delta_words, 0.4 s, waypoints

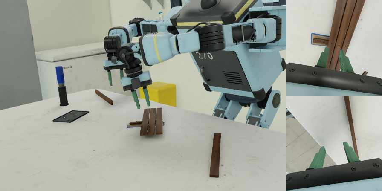R -171 368 1793, 0 100 0, -95 0 -31, 50. L -31 366 1318, 18 98 0, 98 -18 -5, 29. Base. Camera 453, -2 24 97, 100 8 0

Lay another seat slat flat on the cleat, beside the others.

R right 4 down 16 away 6 ccw 4 L right 0 tipaway 0
